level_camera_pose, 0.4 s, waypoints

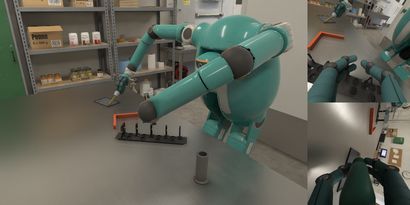R -229 438 1356, -29 42 -86, 3 -89 -45, 26, tips 0 -23 145, 12 20 146, -12 21 145. L -4 397 868, 8 47 88, 97 -23 4, 8, tips 0 13 146, 12 -12 147, -12 -12 146. Base. Camera 1259, -1 36 93, 100 2 0
R443610589471542414503411455026t500500500i500500500m500500500 L499599467508547588597477504008t500500500i500500500m500500500 B500500500

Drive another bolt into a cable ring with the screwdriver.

R442609589471542414449417477011t500528487i500481492m500478491
